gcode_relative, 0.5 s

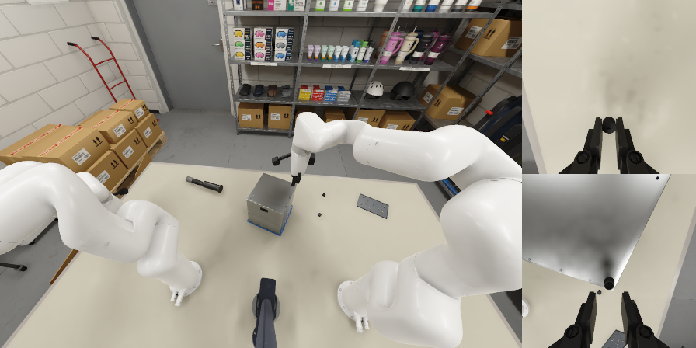R 443 -85 1012, 0 0 -100, 100 5 0, 30. L 263 719 818, 0 0 -100, 4 -100 0, 16. Camera -81 9 1568, 68 8 -73, 11 -99 0

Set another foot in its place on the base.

T2 G91 G1 X0.4 Y-0.1 Z14.7 A0.0 B0.0 C0.0 S8.9
